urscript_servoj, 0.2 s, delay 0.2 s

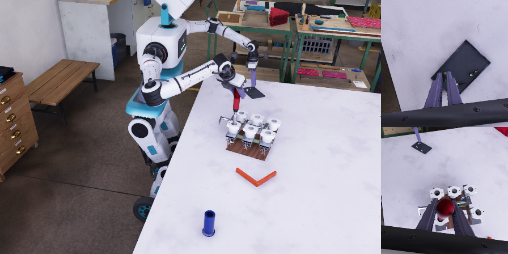R joints 73 75 -55 111 108 -73 -25, 471 -253 291, 31 53 -79, 87 -50 0, 34. L joints 77 56 -92 79 -98 68 18, 544 391 41, 14 -1 -99, -11 -99 -1, 11. Torso joints 351. Base. Camera 501 -1699 1041, -15 82 -55, 98 19 2
servoj([1.2751, 1.3091, -0.9681, 1.9304, 1.8894, -1.2814, -0.4380]) # right
rq_move(187) # right
servoj([1.3379, 0.9857, -1.6034, 1.3768, -1.7054, 1.1903, 0.3124]) # left
rq_move(234) # left
set_torso([0.351])
set_base([0.000, 0.000, 0.0000])

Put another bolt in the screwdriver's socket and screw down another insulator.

servoj([1.2762, 1.3064, -0.9673, 1.9334, 1.8851, -1.2829, -0.4317]) # right
rq_move(255) # right
servoj([1.3379, 0.9867, -1.6034, 1.3781, -1.7057, 1.1899, 0.3128]) # left
set_base([0.000, 0.000, 0.0003])
